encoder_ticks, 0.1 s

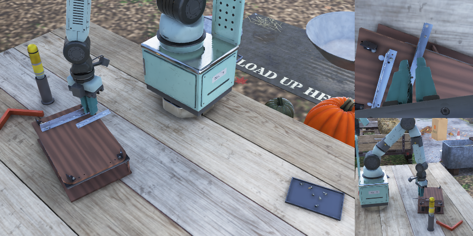R joints 6 38 -9 131 27 13 -56, 342 -114 115, 0 1 -100, -28 96 1, 12. Camera 835 708 871, -56 -51 -66, -67 75 -1
2120,2477,1947,3541,2355,2193,1413,12

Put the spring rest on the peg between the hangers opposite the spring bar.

2105,2490,1928,3542,2441,2189,1528,12
